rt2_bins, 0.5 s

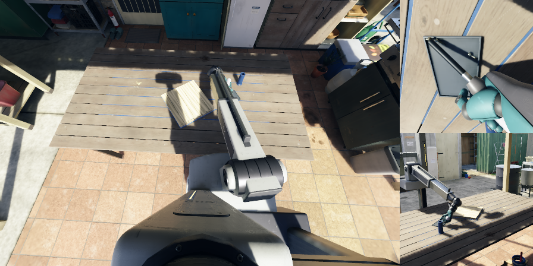R 701 -75 50, -17 -97 -15, 22 11 -97, 0, tips 35 66 102, 18 32 74, 5 29 74, -8 26 68, -20 28 68. Base. Camera 11 173 884, 36 1 -93, 3 -100 0

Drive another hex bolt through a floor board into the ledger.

0 135 125 134 128 128 128 255 128 128 128 128 128 128 128 128 128 128 128 128 128 128 128 128 128 128
